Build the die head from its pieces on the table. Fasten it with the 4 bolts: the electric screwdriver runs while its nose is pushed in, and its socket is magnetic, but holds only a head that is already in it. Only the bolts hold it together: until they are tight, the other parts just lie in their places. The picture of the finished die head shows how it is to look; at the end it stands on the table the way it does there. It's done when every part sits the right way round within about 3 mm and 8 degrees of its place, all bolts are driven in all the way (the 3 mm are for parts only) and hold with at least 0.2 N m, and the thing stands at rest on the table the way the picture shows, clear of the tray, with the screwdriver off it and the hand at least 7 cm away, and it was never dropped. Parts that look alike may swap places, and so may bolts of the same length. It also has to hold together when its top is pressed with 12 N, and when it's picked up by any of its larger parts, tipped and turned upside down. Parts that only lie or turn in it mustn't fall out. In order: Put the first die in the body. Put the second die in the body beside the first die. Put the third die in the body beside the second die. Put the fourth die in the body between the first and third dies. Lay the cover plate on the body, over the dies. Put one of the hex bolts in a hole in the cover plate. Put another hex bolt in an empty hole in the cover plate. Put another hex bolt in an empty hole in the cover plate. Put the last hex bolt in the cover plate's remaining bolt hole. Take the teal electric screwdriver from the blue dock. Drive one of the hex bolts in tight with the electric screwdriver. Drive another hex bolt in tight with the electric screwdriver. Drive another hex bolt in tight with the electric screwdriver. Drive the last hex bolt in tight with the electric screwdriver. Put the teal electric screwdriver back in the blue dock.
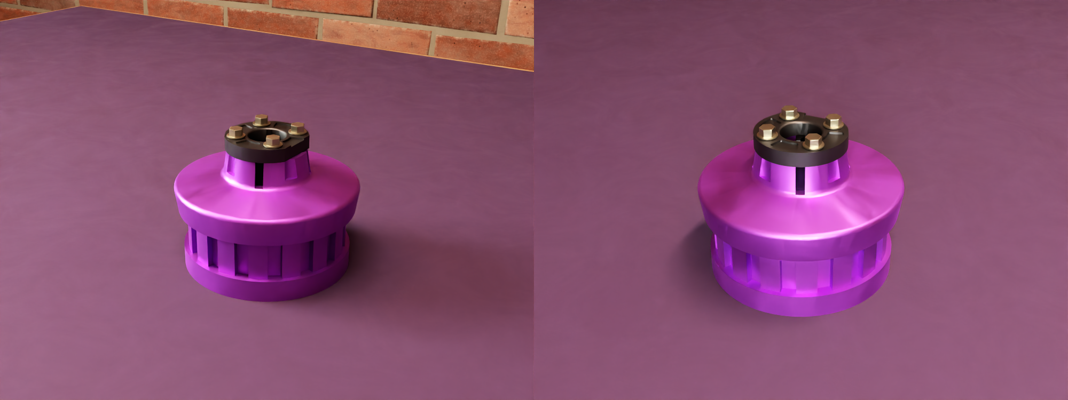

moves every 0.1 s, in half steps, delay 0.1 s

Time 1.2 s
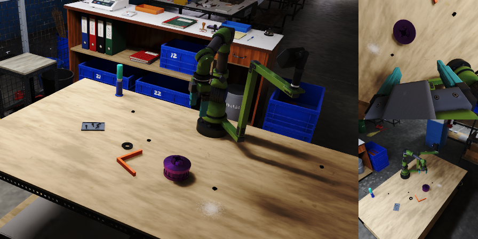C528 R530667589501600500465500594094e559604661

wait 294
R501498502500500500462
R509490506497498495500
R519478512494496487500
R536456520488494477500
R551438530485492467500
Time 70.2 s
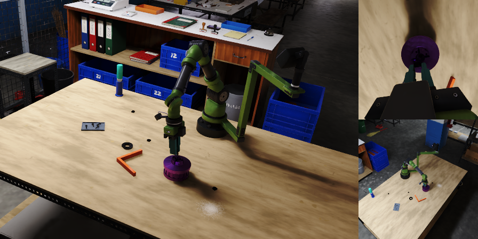C528 R512711573515599492452500412018e528618642

R507504500494500490500
hold
hold
hold
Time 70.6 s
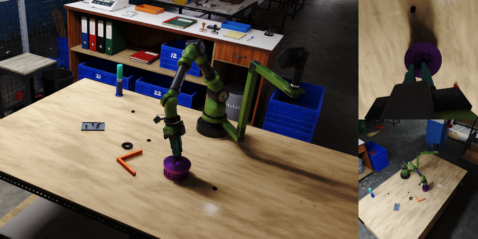C528 R514712573525596486453499412018e525618645

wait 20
R501500502500500500492
R499504503497500495500
R498508501494502490500
R498508501
R498506501498500497500
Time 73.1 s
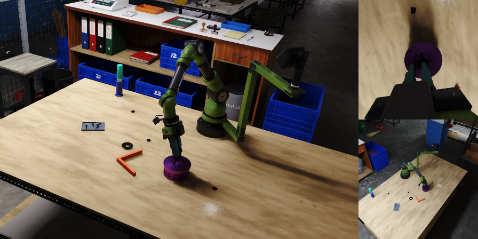C528 R514713574528595484452499412018e523619646

R497504502
R497504502501500502500
R498502501509500515500
R497500502518500529500
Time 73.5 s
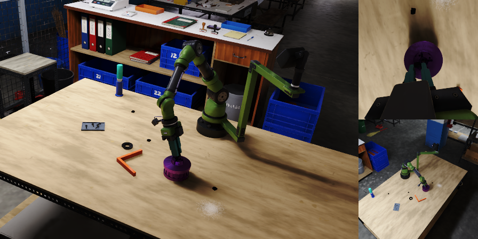C528 R514714574529594483452499412018e522620646

R499498503523500535500
R501498502523500535500
R502496499522500533500
R503498498521500531500
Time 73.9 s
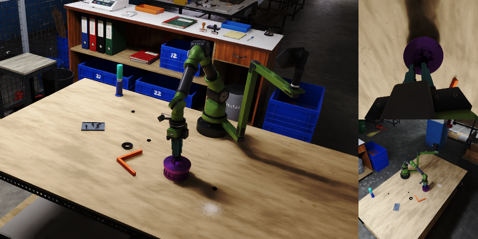C528 R514713574506600498452501412018e531617639

R505500497521498527500
R505500497519498524500
R504502495511500514500
R505504497505500504500
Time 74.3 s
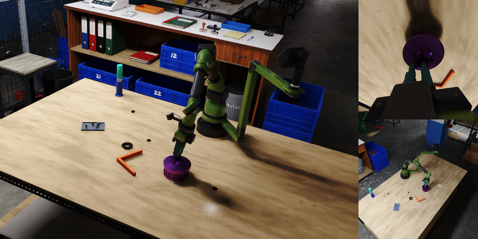C528 R514713574484598515452505412018e538619632

R505508497499500494500
R503510498492500486500
R502508499492500486500
R500504500494500490500
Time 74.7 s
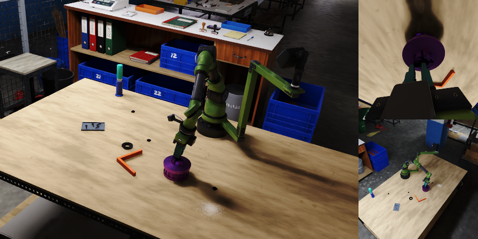C528 R515714573487598514452506412018e536619632

R500504500
hold
hold
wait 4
R501502502491500501507
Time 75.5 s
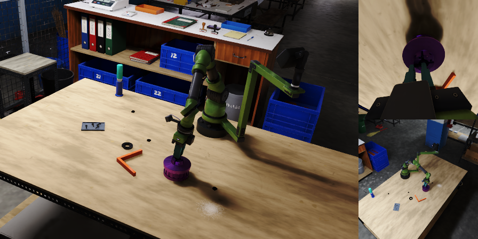C528 R515715573490599512452506412018e536619632

R500502504478500502500
R501502506470500504500
R501500506472500508500
R500498504473500514500
